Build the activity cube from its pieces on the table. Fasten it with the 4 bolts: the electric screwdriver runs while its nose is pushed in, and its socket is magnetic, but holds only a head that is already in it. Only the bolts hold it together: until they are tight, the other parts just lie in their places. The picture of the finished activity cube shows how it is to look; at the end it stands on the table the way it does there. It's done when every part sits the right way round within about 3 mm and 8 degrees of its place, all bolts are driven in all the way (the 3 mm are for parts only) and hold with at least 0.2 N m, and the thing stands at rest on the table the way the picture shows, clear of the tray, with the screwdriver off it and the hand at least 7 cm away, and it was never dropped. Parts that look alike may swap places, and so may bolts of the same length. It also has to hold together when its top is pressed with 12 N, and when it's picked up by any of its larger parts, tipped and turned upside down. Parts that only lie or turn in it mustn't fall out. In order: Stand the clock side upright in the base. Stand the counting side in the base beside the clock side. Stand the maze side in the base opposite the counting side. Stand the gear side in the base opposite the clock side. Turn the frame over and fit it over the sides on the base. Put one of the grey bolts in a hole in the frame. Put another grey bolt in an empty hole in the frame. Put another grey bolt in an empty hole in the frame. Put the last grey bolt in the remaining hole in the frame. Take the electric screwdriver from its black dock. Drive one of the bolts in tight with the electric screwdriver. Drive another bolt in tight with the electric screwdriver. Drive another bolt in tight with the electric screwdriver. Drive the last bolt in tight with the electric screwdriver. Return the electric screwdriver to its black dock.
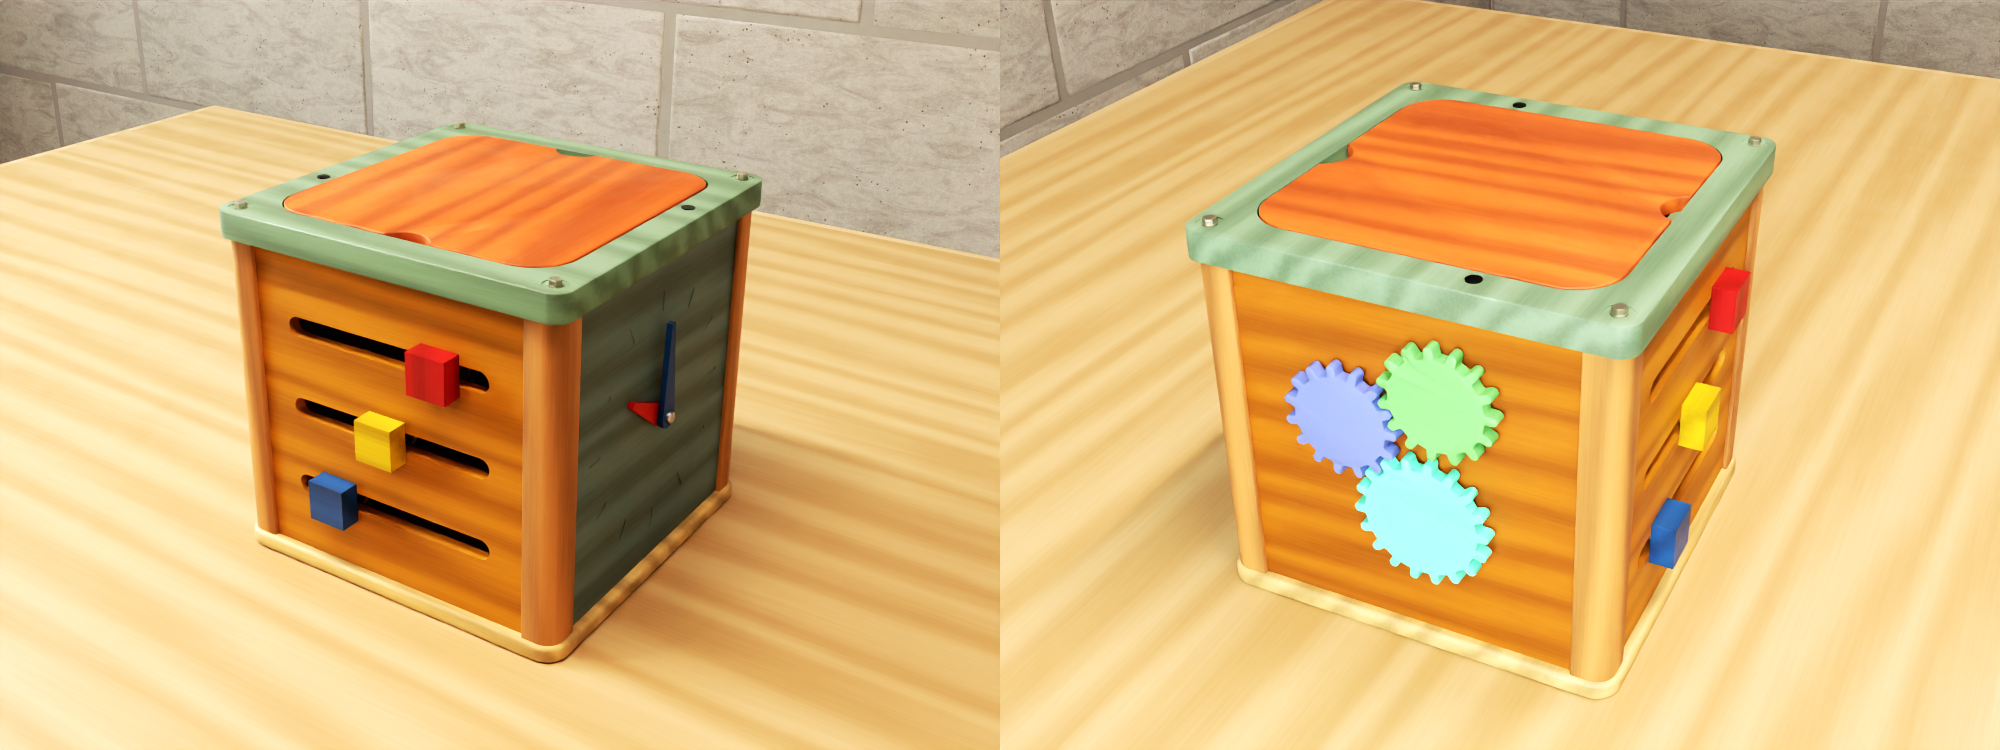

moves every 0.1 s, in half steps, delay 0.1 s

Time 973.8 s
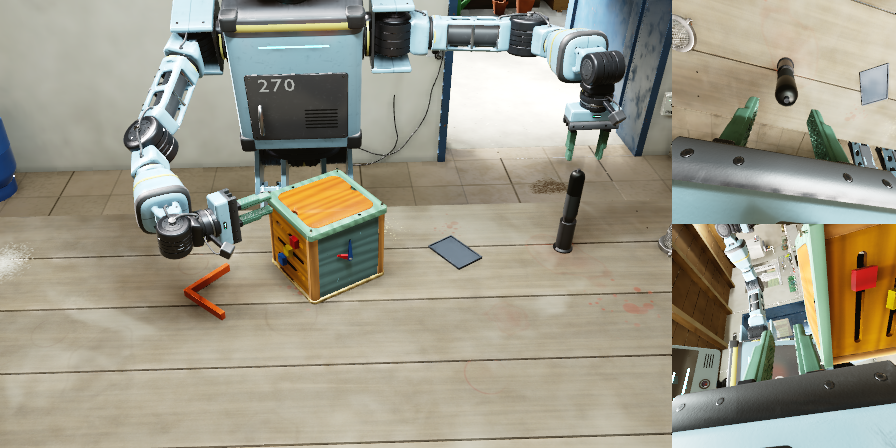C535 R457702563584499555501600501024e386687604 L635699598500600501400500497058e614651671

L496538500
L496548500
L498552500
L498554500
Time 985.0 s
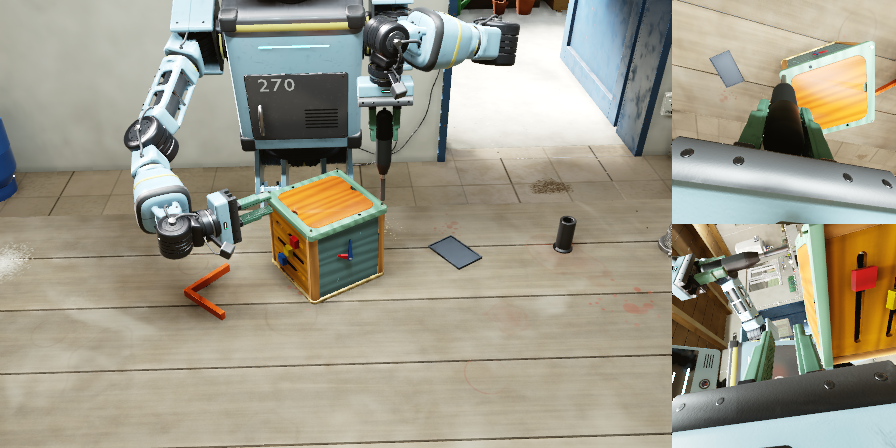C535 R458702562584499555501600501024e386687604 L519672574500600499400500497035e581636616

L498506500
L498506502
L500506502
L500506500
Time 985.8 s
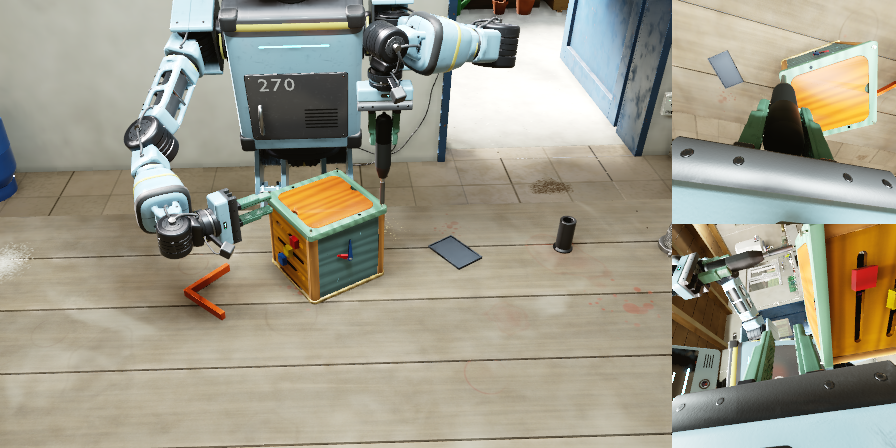C535 R457702563584499555501600501024e386687604 L519674574500600499400500497035e582637616

L500508500
L500510500
hold
L500508498
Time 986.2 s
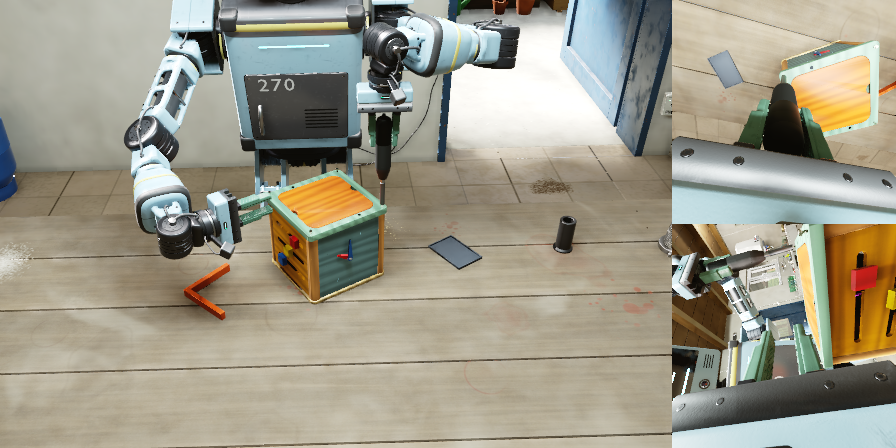C535 R457702563584499555501600501024e387687604 L519675574500600499400500497035e582637616

hold
L500508498
L500510500
hold
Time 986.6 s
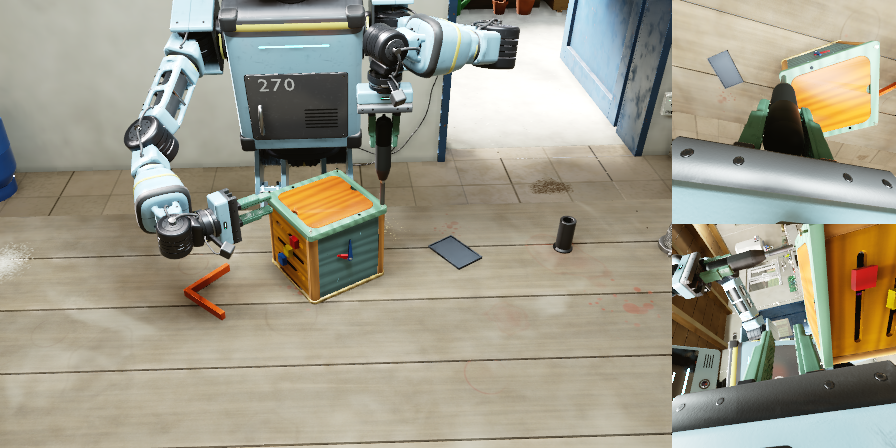C535 R457702563584499555501600501024e386687604 L519675574500600499400500497035e582637616

hold
hold
L500510498
hold
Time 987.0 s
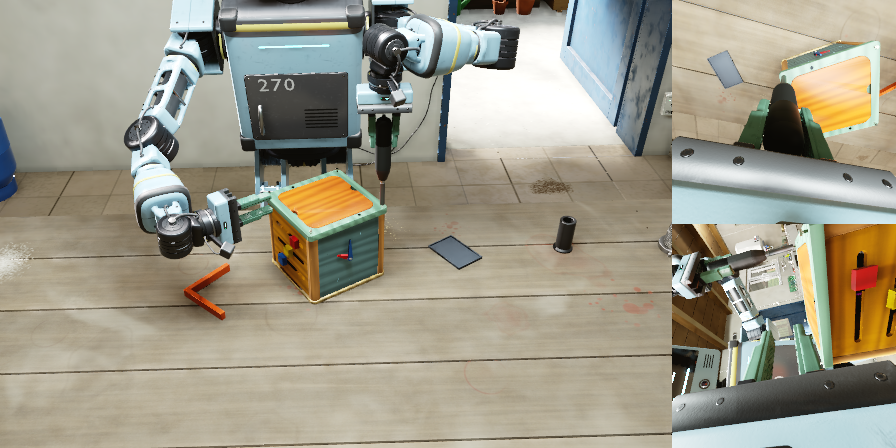C535 R457702563584499555501600501024e386687604 L519675574500600499400500497035e582638616

hold
L500510500
hold
hold
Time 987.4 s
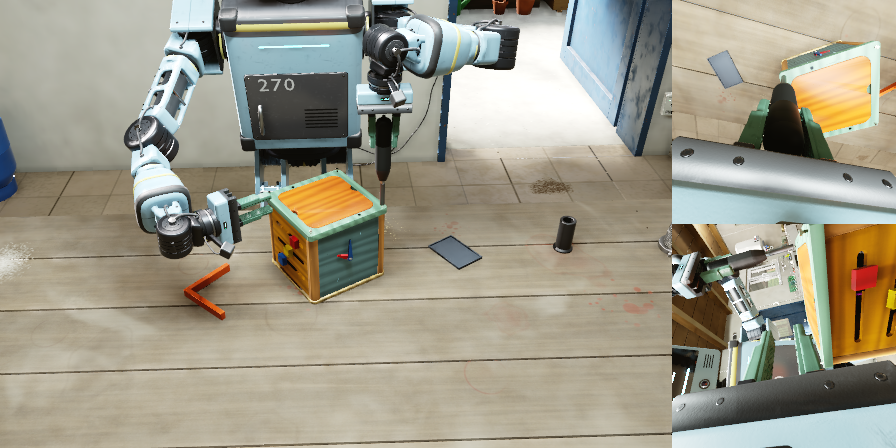C535 R457702563584499555501600501024e386687604 L519675574500600499400500497035e582638616

L500512498
hold
L500510498
hold
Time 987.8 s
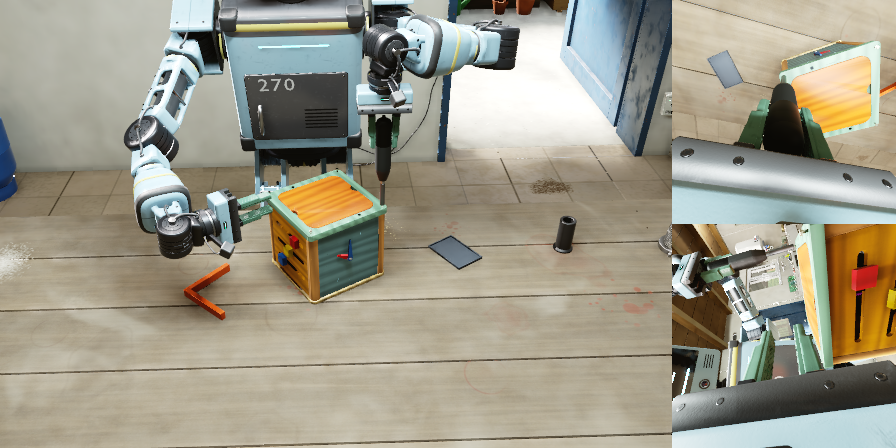C535 R457702563584499555501600501024e386687604 L519676574500600499400500497035e582638616

hold
L500510500
hold
hold
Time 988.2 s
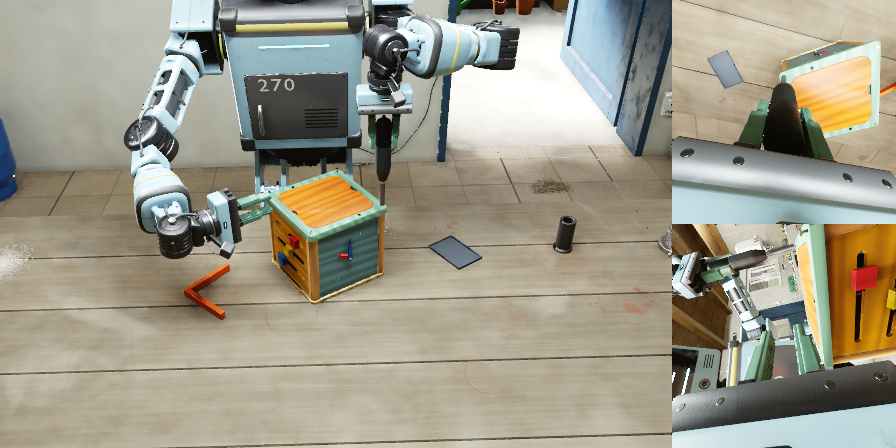C535 R457702563584499555501600501024e386687604 L519676574500600499400500497035e582638616

L500512498
hold
hold
hold
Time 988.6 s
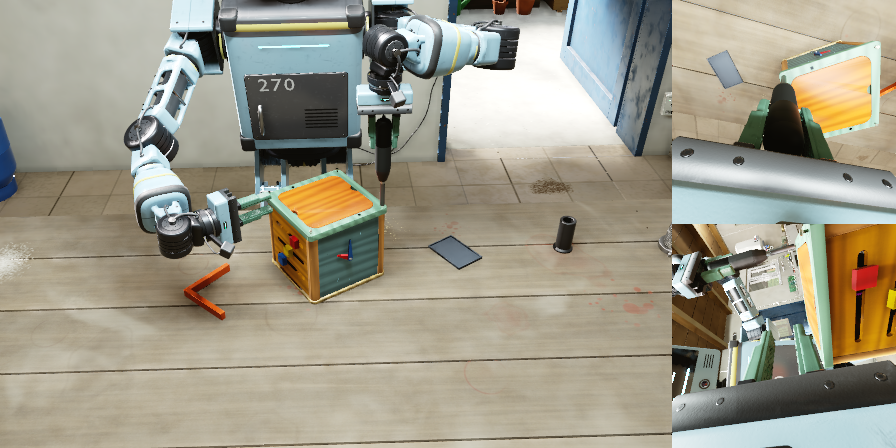C535 R457702563584499555501600501024e386687604 L519676574500600499400500497035e582638616

hold
hold
hold
hold
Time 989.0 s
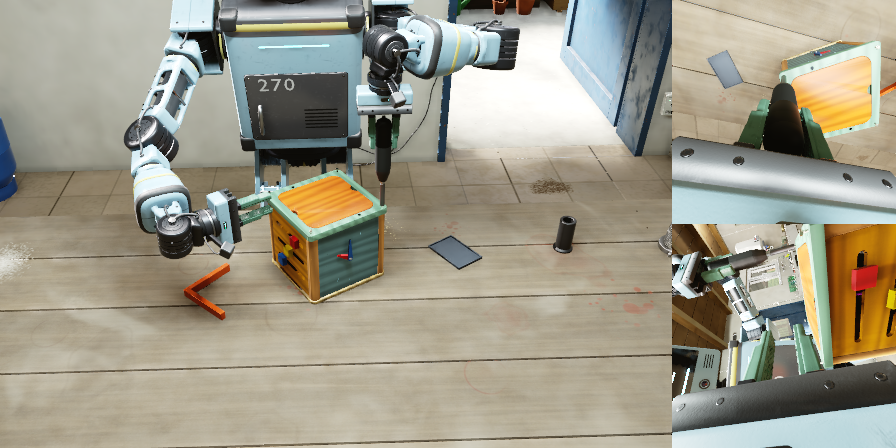C535 R457702563584499555501600501024e386687604 L519676574500600499400500497035e582638616

hold
hold
hold
L502512500
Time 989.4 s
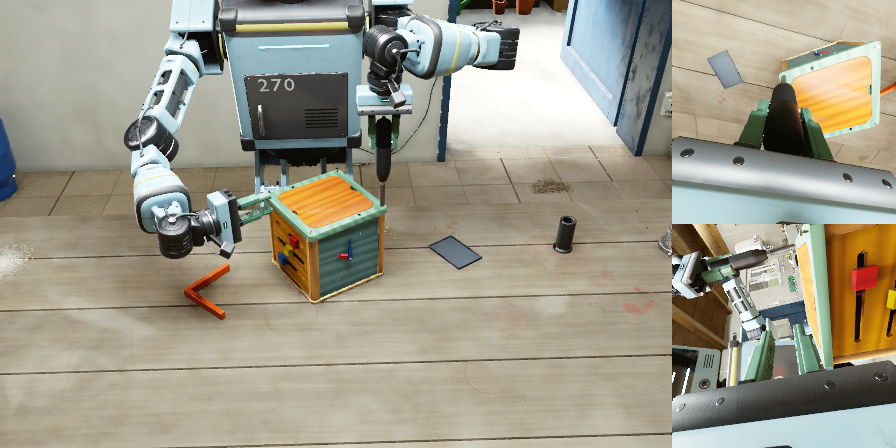C535 R457702563584499555501600501024e386687604 L519676574500600499400500497035e582638616

hold
hold
L500510498
hold
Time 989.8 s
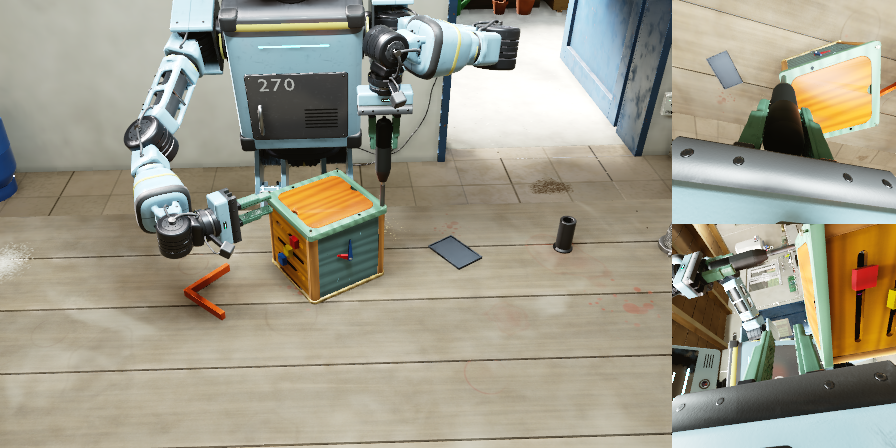C535 R457702563584499555501600501024e386687604 L519676575500600499400500497035e582638616

L500512498
hold
hold
hold
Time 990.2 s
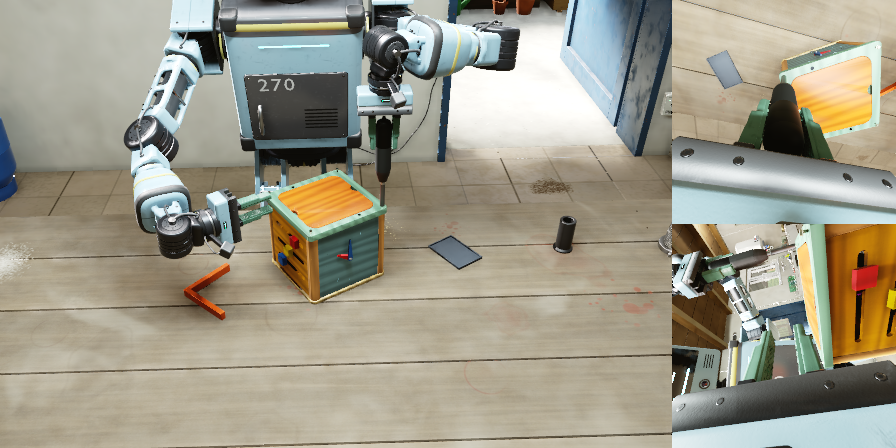C535 R457702563584499555501600501024e386687604 L519676574500600499400500497035e582638616

hold
hold
hold
hold
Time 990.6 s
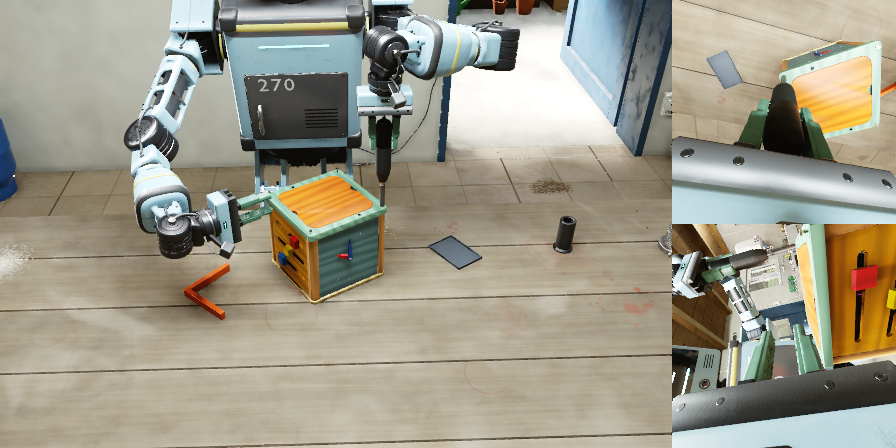C535 R457702563584499555501600501024e386687604 L519676574500600499400500497035e582638616

L500512500
hold
hold
hold
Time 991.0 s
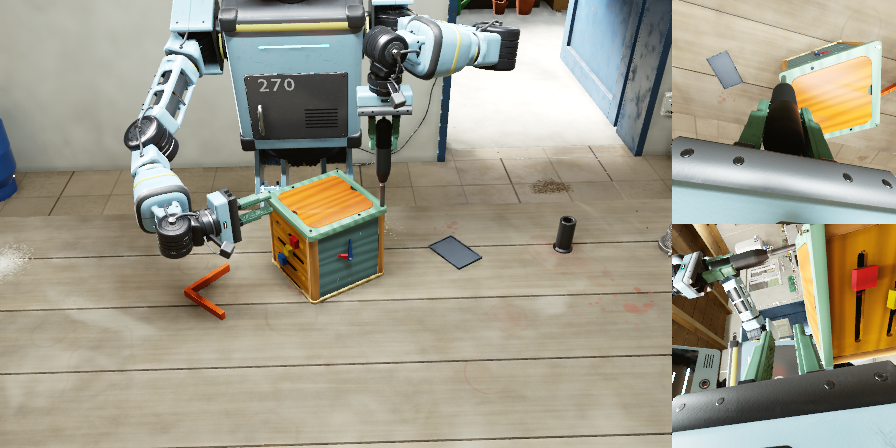C535 R457702563584499555501600501024e386687604 L519677574500600499400500497035e582638616

hold
hold
L500512498
hold
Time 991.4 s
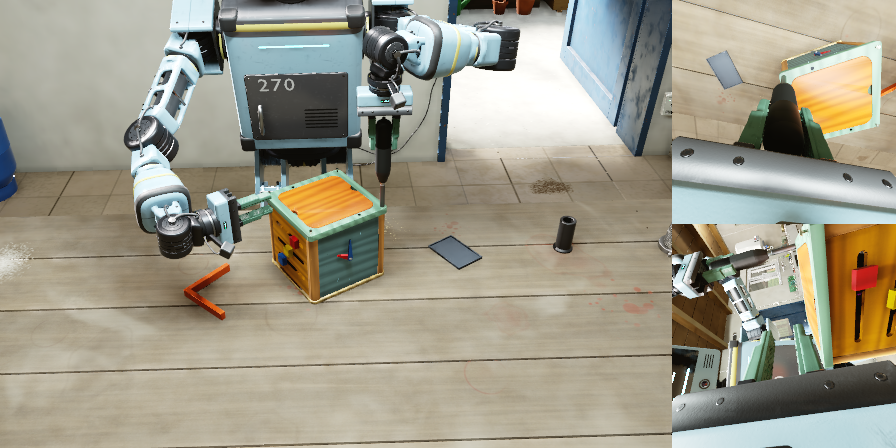C535 R457702563584499555501600501024e386687604 L519677574500600499400500497035e582638616

hold
hold
hold
hold
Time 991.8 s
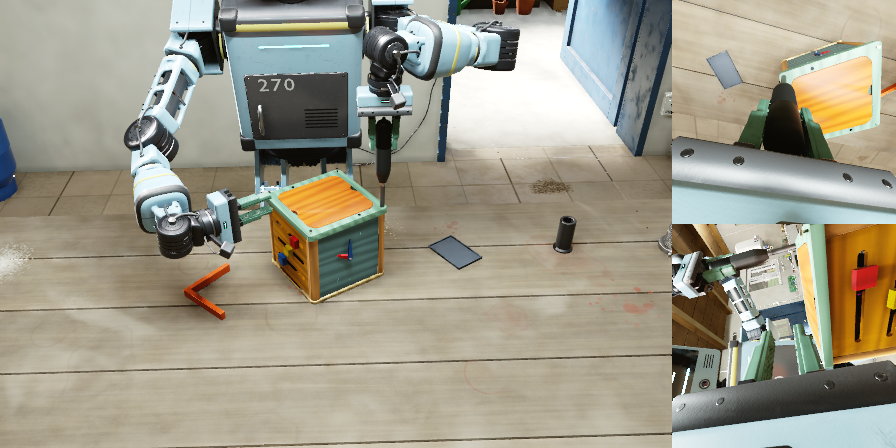C535 R457702563584499555501600501024e386687604 L519677574500600499400500497035e582638616

hold
L500512500500502500500
Le469642467
hold
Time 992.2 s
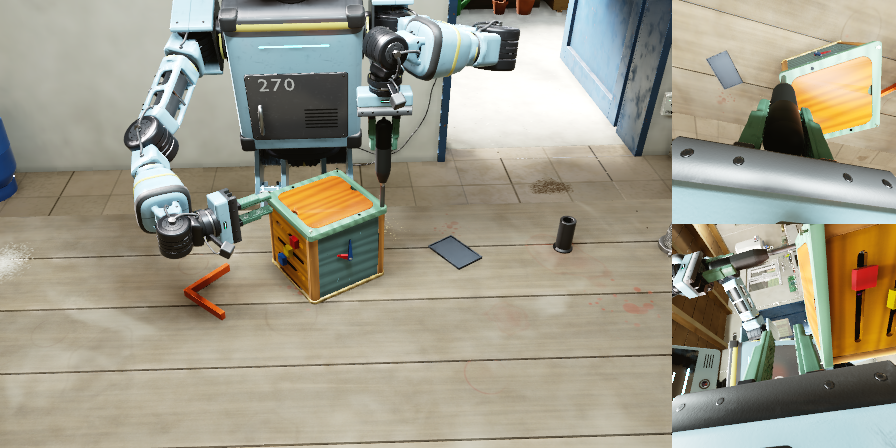C535 R457702563584499555501600501024e386687604 L519677574500600499400500497035e582638616

hold
hold
L502512500
hold
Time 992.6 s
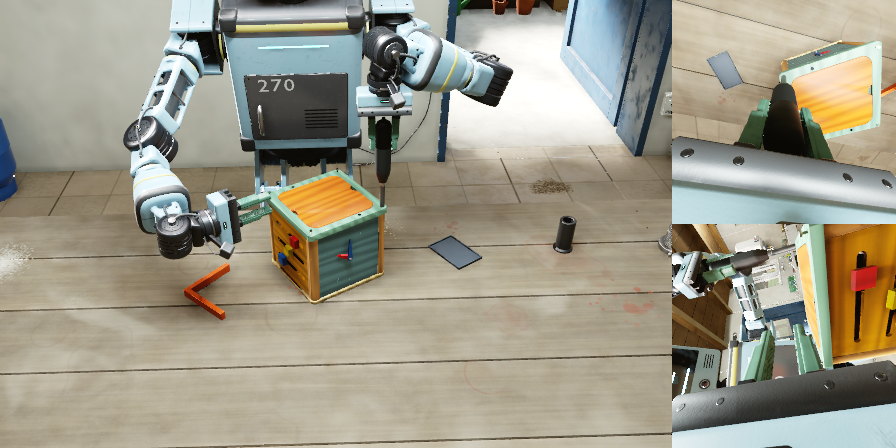C535 R457702563584499555501600501024e386687604 L519677574500600499400500498034e578655611

hold
hold
hold
hold
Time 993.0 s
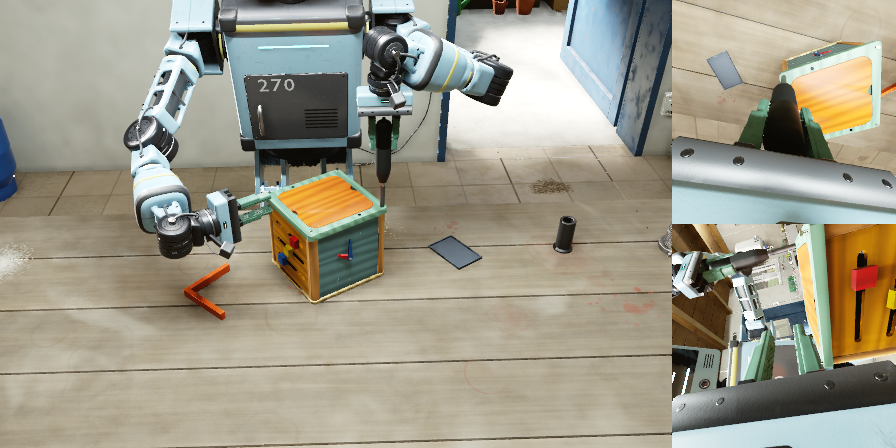C535 R457702563584499555501600501024e386687604 L519677574500600499400500498034e578655611

hold
hold
hold
hold
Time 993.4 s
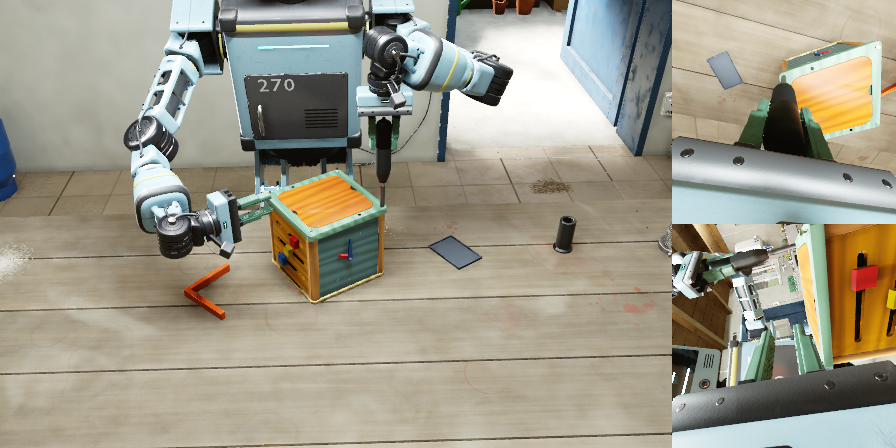C535 R457702563584499555501600501024e386687604 L519677574500600499400500498034e578655611

hold
hold
hold
hold
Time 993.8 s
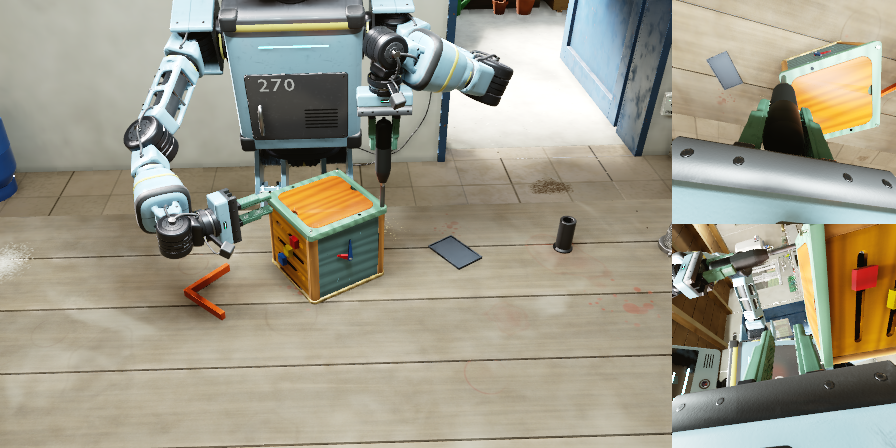C535 R457702563584499555501600501024e386687604 L519677574500600499400500498034e578655611

hold
hold
hold
hold
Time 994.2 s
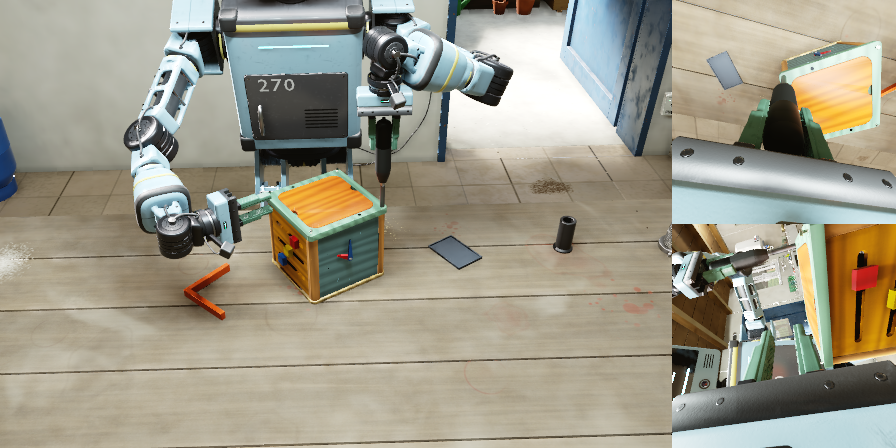C535 R457702563584499555501600501024e386687604 L519677574500600499400500498034e578655611

hold
hold
hold
hold
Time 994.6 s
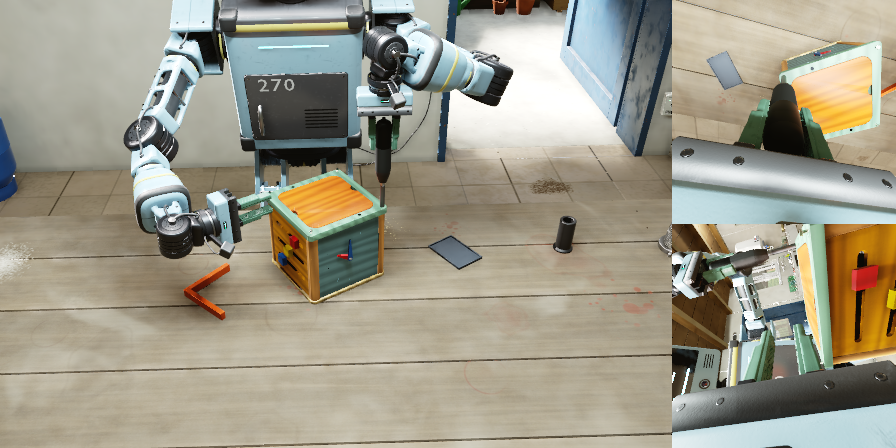C535 R457702563584499555501600501024e386687604 L519677574500600499400500498034e578655611

hold
hold
hold
hold
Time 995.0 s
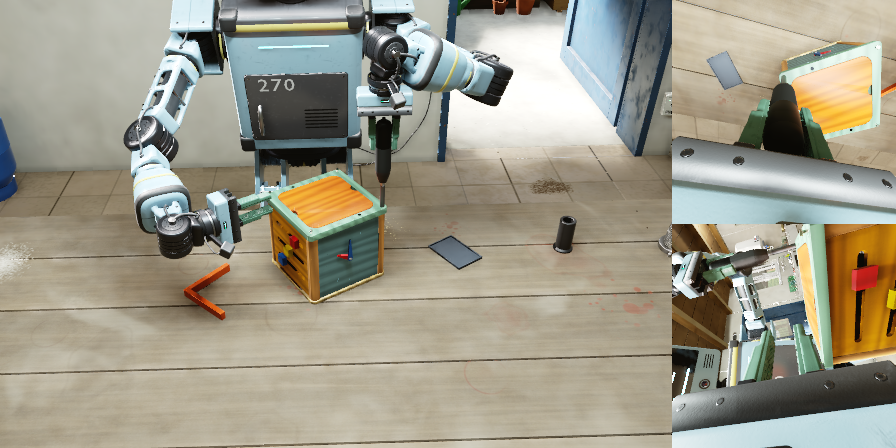C535 R457702563584499555501600501024e386687604 L519677574500600499400500498034e578655611

hold
hold
hold
hold
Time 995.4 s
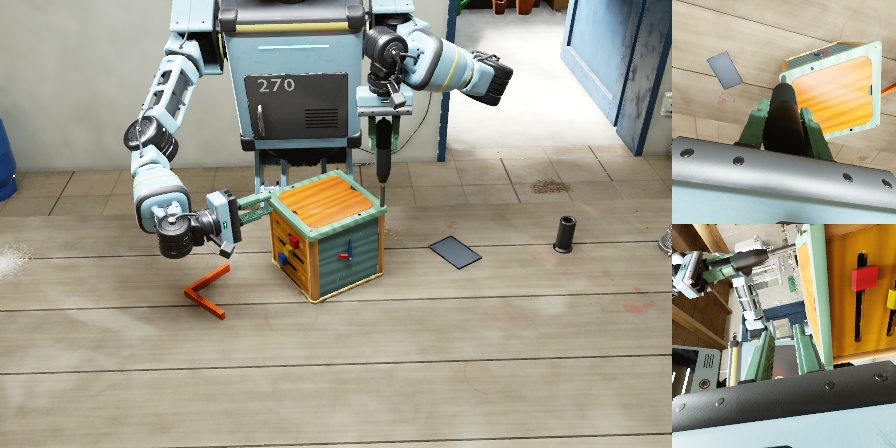C535 R457702563584499555501600501024e386687604 L519677574500600499400500498034e578655611

hold
hold
hold
hold
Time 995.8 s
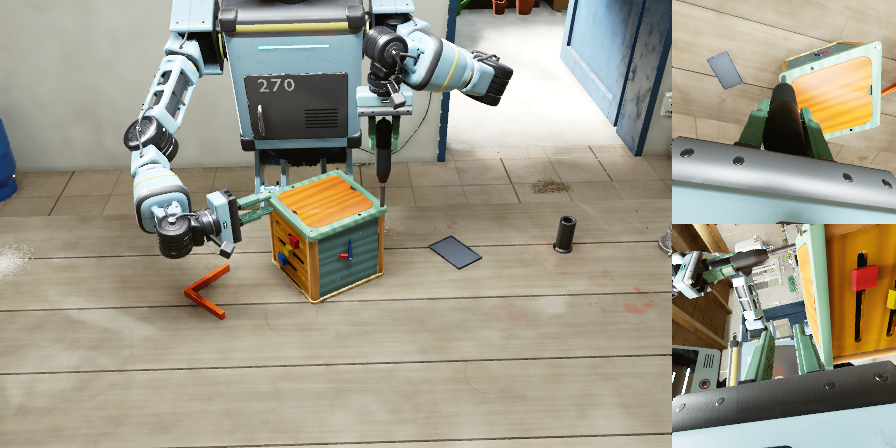C535 R457702563584499555501600501024e386687604 L519677574500600499400500498034e578655611

hold
hold
hold
hold
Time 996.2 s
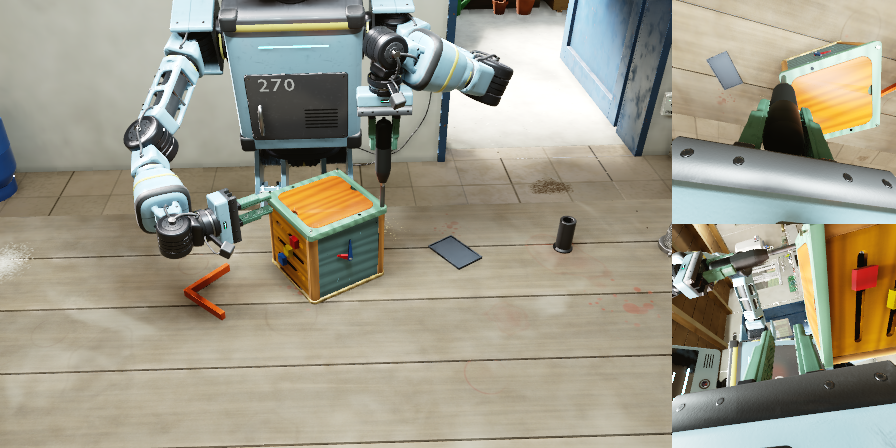C535 R457702563584499555501600501024e386687604 L519677574500600499400500498034e578655611

hold
hold
hold
hold
